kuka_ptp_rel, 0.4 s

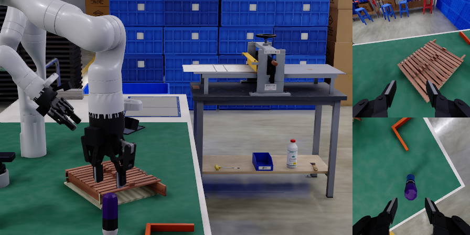R joints -56 31 -33 79 16 74 78, 461 -618 259, 2 1 -100, 82 -57 1, 56. L joints 66 19 -32 132 -115 -64 42, 268 51 207, 71 0 -70, -8 -99 -9, 61. Camera 585 -1731 669, 2 97 -24, 100 -2 0

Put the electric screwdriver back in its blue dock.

R: PTP_REL {A1 -0.01, A2 -0.60, A3 -0.07, A4 -1.87, A5 -0.43, A6 2.33, A7 0.53}
